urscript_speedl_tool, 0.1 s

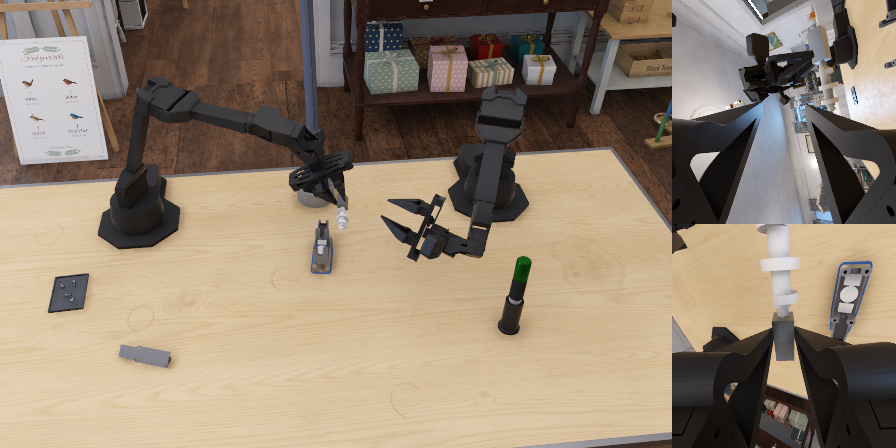R 4 962 1231, 46 89 6, -89 45 2, 17. L 112 937 1155, -90 -23 38, -35 90 -28, 38. Camera 1152, 0 64 76, 100 0 0

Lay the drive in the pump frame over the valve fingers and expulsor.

speedl(in_tool([-0.067, 0.090, 0.064, -0.65, -0.05, 0.08]), a=5) # right
rq_move(227) # right
speedl(in_tool([0.033, -0.022, -0.018, -0.41, 0.45, 0.30]), a=5) # left
rq_move(107) # left
